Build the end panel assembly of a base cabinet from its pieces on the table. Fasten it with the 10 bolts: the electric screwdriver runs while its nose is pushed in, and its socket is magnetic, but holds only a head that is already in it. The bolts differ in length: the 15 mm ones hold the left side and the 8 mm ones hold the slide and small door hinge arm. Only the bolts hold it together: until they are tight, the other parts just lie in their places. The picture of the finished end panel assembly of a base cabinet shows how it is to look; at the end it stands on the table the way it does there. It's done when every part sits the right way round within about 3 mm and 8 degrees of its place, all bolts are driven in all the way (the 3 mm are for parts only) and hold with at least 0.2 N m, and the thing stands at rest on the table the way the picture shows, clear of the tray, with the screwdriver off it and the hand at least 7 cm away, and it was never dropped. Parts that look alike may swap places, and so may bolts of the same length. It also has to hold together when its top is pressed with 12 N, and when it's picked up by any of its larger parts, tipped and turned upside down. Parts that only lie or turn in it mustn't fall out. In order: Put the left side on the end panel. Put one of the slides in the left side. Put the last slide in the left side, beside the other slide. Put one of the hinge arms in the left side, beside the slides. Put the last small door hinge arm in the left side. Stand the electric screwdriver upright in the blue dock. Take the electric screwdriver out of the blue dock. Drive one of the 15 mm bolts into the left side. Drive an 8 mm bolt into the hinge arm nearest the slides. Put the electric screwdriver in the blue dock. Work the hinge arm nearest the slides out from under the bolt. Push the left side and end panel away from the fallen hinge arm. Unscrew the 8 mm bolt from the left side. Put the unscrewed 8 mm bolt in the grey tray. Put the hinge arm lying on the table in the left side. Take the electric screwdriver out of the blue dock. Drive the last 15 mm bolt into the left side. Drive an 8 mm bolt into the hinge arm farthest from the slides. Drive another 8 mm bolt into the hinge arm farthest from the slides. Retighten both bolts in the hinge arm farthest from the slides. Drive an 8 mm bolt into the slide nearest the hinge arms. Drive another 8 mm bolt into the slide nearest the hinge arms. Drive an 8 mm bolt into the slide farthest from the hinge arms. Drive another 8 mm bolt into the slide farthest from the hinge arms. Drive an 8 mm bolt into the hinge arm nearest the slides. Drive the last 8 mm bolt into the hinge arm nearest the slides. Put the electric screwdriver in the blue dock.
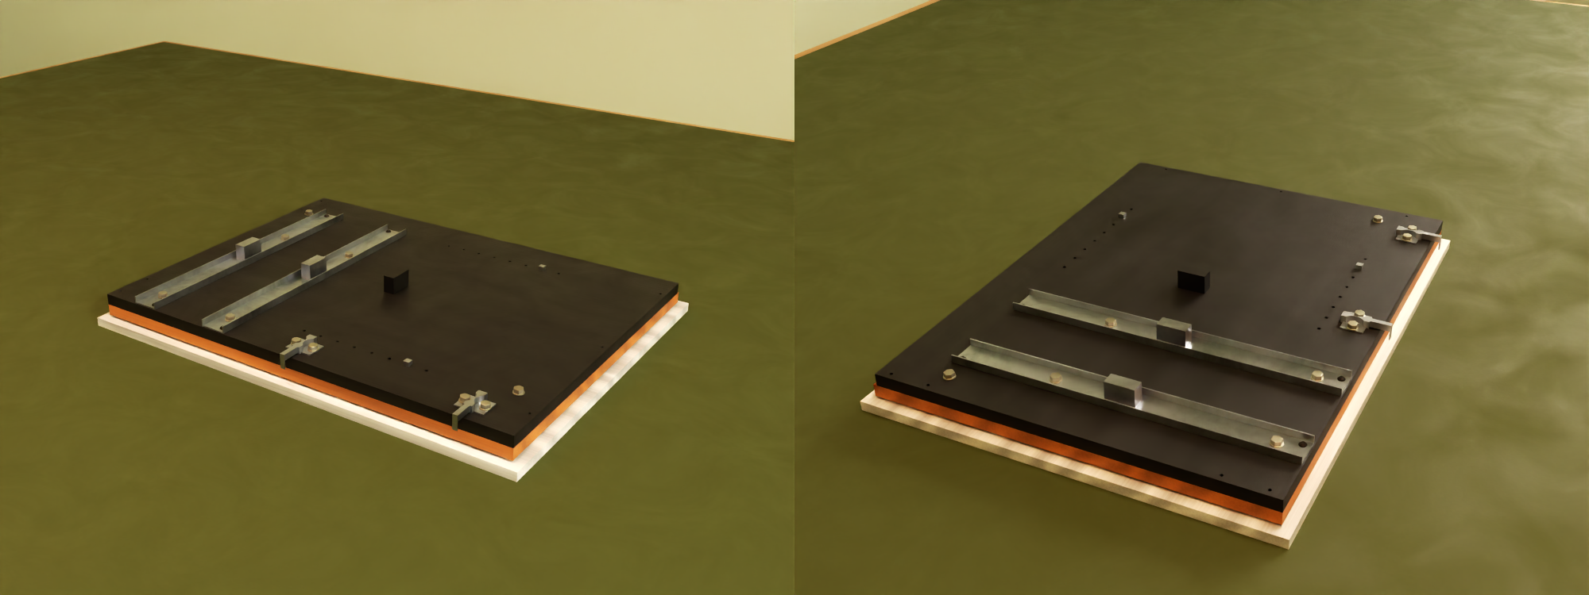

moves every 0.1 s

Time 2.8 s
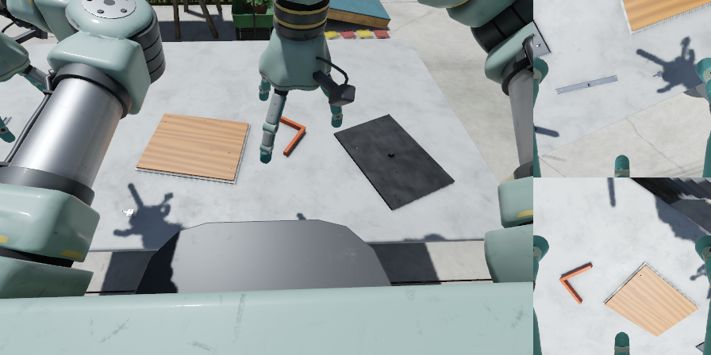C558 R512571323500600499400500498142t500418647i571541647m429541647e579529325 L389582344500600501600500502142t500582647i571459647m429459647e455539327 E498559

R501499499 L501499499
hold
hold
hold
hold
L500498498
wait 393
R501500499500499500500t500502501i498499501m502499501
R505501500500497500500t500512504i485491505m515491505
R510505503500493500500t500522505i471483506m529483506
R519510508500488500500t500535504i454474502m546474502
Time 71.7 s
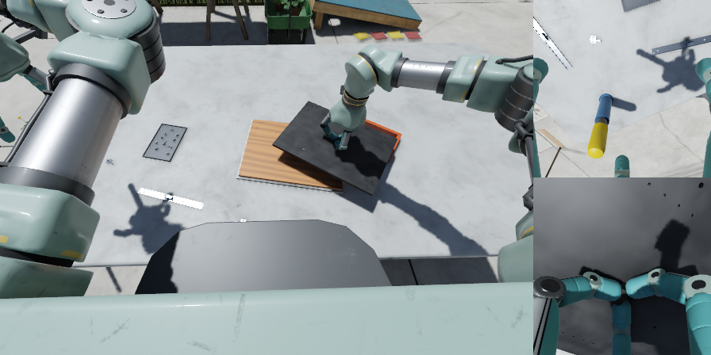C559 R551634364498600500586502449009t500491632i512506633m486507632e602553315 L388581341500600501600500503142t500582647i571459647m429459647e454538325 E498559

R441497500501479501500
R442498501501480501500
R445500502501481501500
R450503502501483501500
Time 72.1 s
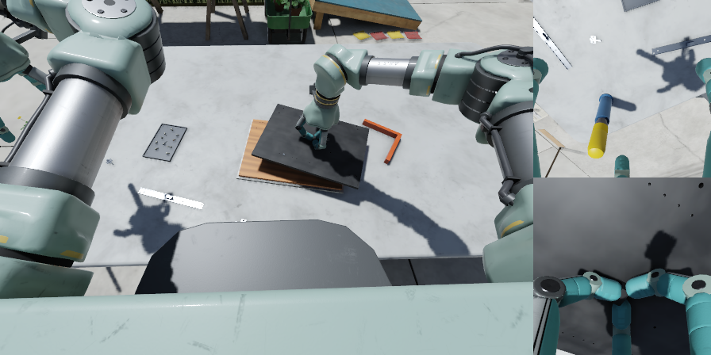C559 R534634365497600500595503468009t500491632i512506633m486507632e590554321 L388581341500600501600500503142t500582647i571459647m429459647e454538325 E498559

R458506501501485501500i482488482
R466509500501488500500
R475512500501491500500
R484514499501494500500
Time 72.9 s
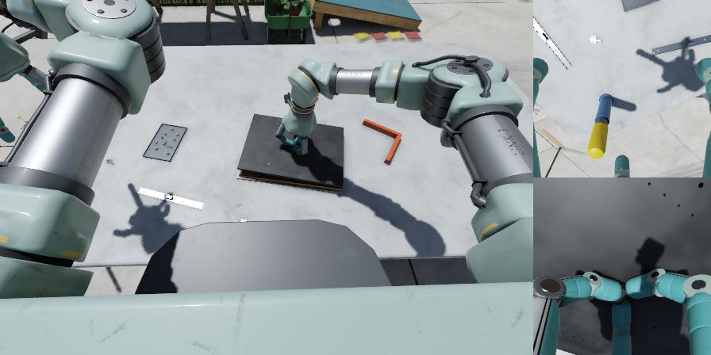C559 R523641366497600501598503483009t500491632i512506633m486507632e578559324 L388581341500600501600500503142t500582647i571459647m429459647e455538325 E498559

hold
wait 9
Rt500517482
hold
Rm517486486
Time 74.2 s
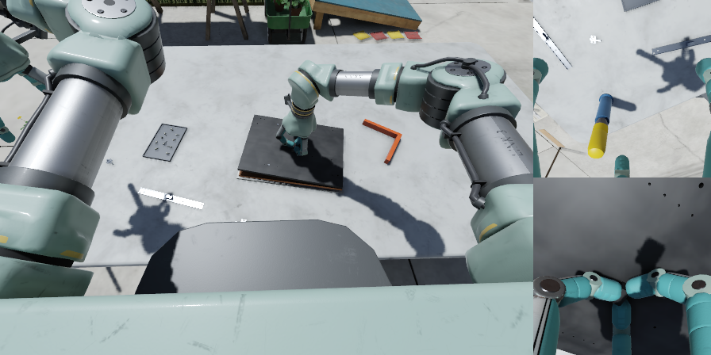C559 R523643366497600501598503483009t500491632i512506633m486507632e578560324 L388581341500600501600500503142t500582647i571459647m429459647e454538325 E498559

hold
hold
hold
Rm517486485
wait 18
Ri482488483
hold
hold
hold
hold
hold
hold
hold
hold
hold
hold
hold
hold
hold
hold
Rt499518482
R500498498500499500500
R499500499501499499500
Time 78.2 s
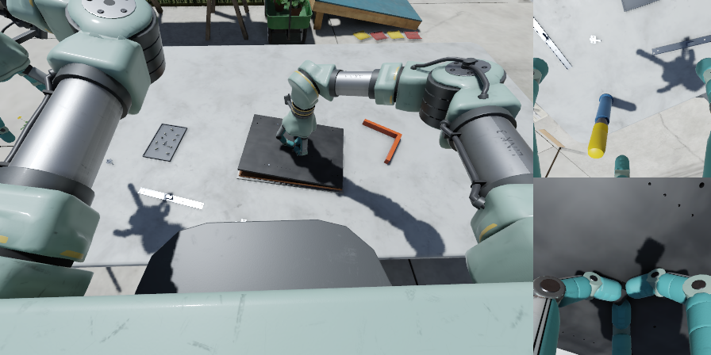C559 R523643366497600501598503483009t500491632i512506633m486507633e578560324 L388581341500600501600500503142t500582647i571459647m429459647e454538325 E498559

R499501499501498498500
R499502499502498497500
R500502499
R500501499501499498500
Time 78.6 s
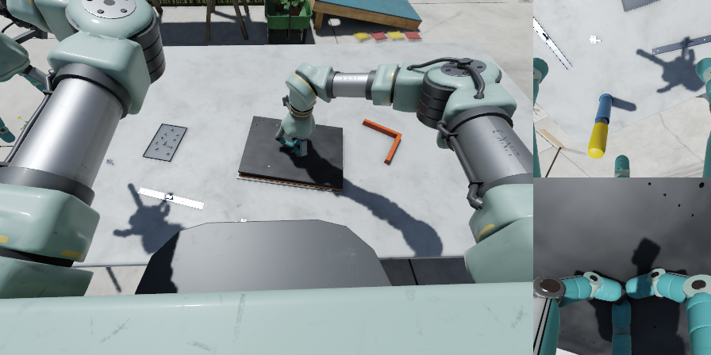C559 R523644366499600502599501485009t500491632i512506633m486507633e577560325 L388581341500600501600500503142t500582647i571459647m429459647e454538325 E498559

R500501498501499499500
R500501498
hold
hold
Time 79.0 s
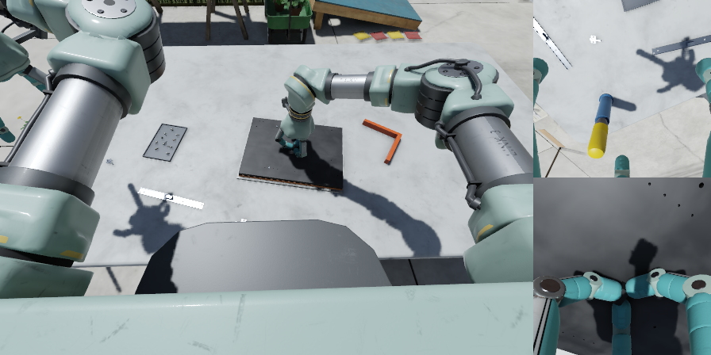C559 R523645366500600503599501485009t500491632i512506633m486507633e576560325 L388581341500600501600500503142t500582647i571459647m429459647e455538325 E498559

hold
R501498499
hold
hold
hold
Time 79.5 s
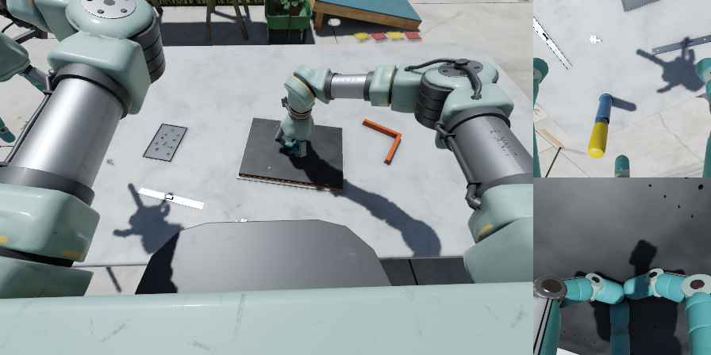C559 R522644366500600503599501486006t500494629i511504631m486504632e576560325 L388581341500600501600500503142t500582647i571459647m429459647e455538325 E498559

Rt500514490i479490482m522490482
R500503498t500506499i480492485
Rt500500507i485494489m516496489
Rt500500507
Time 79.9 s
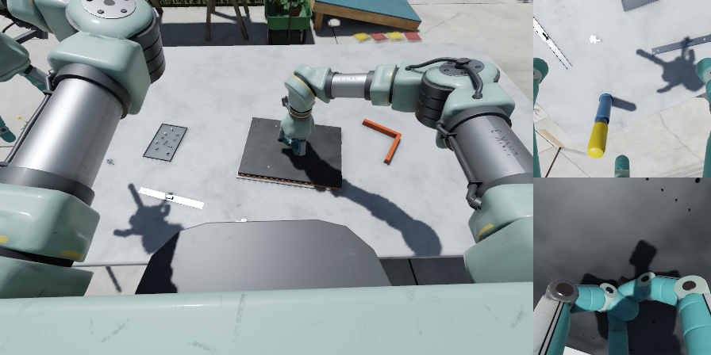C558 R522644366500600503599501485000t500506619i505500628m492500628e576560325 L388581342500600501600500503142t500582647i571459647m429459647e454538325 E498559

Rt500501506i484493488m517495488
Rt500502505i484493487m518495487
Rt500502504i483492486m518494486
Rt500502503m519494485
Ri482491484m519493484
Rt500502502
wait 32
R500499499
hold
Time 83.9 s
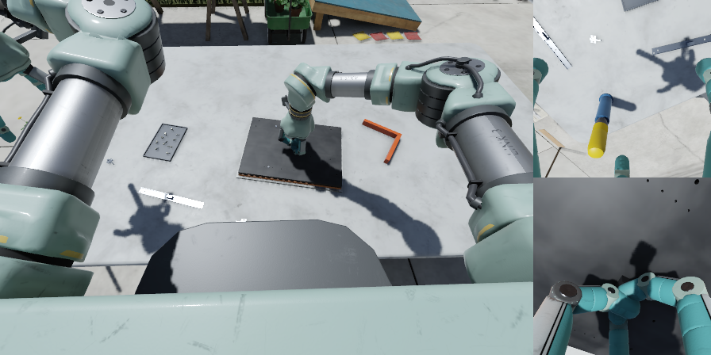C558 R522643366500600503599501485000t500508621i505501629m492500630e576560326 L388581342500600501600500503142t500582647i571459647m429459647e454538325 E498559

Rm520493484
Ri482491483m520493483
Ri481491483
Ri481491482m520492482
Ri481491483m520493483
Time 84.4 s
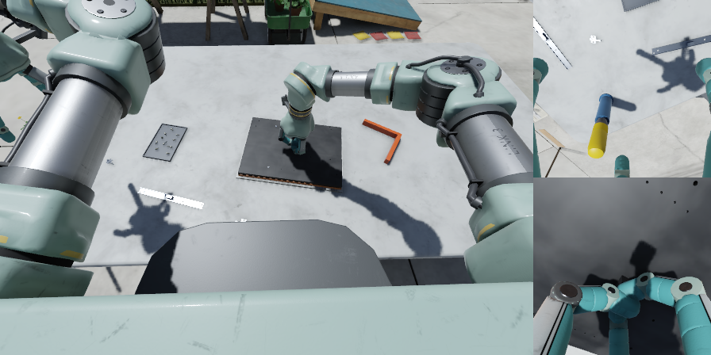C559 R522643366500600503599501485000t500508622i504500631m493500631e576559325 L388581341500600501600500503142t500582647i571459647m429459647e454538325 E498559

Rt500500503i483492485m518494485
Ri484493486m517494486
Rt500498504i486494488m515496488
Ri487495489m515496489
Rt500498504
Ri486494488m516495488
Rm515496488
hold
Rm515496489
hold
hold
Rt500498504i487495489
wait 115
Rt500497505i488496490m514497490
R501499498t500496505i490497492m511498492
R501497498t500495506i491498493m510498493
R501494498t500490508i496500496m505500496
R501489498t500487509i500503499m502502499
R500485499t500480510i510509501m492508501
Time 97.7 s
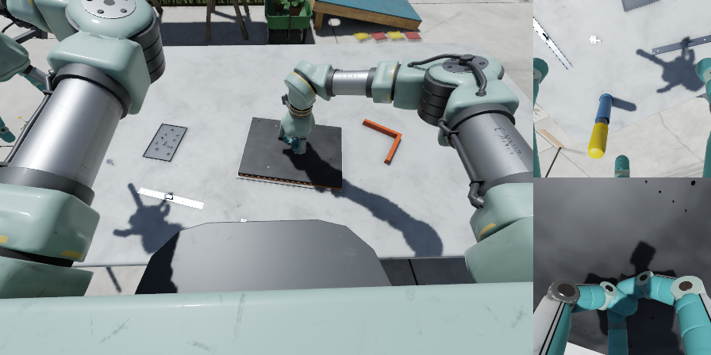C559 R523642366500600503599501485000t500505623i506499632m491499632e577558325 L388581341500600501600500503142t500582647i571459647m429459647e454538325 E498559

R499482499499501500500t500485510i503505501m500506501
R499481499t500480509i509508500m494510500
R499481499498501500500t500492503i501503500m500503500
R499481499t500487501i509506500m492506500
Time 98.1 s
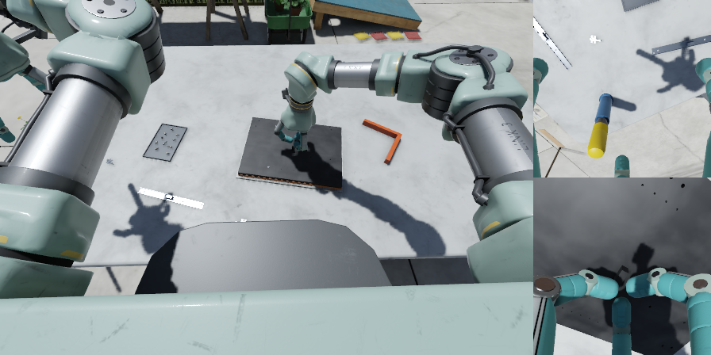C559 R522637366500600502599500485011t500487633i513506633m488506633e577555325 L388581341500600501600500503142t500582647i571459647m429459647e454538325 E498559

R499482499t500483500i514509500m486509500
R499484499499501500500t500481505i520512509m479512509
R499488499t500478512i520512512m479512512
Rt500481513i515509512m484509512
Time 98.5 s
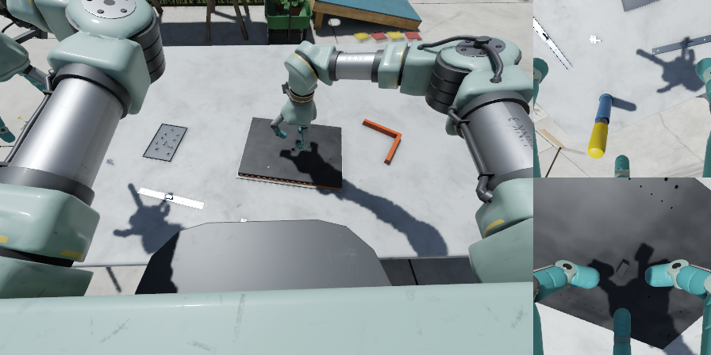C559 R522632366500600501599500484056t500465638i531518640m468518640e577552326 L388581341500600501600500503142t500582647i571459647m429459647e455538325 E498559

Ri510506506m490506506
Ri505503503
Rm498501501
hold
